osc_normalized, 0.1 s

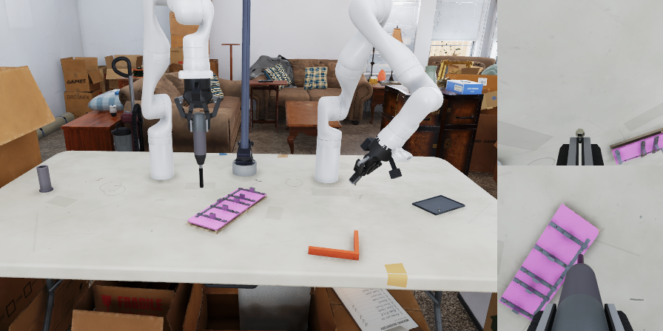R 430 -108 309, -1 0 -100, 12 -99 -1, 38. L 375 375 132, -23 -50 -83, 71 -68 21, 2. Camera 1581 92 585, -94 -4 -33, -5 100 0

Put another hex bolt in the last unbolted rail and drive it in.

[0.000, 0.000, 0.000, 0.000, 0.000, 0.000, 0.33, 0.019, -0.070, 0.003, -0.055, -0.043, -0.089, 0.97]
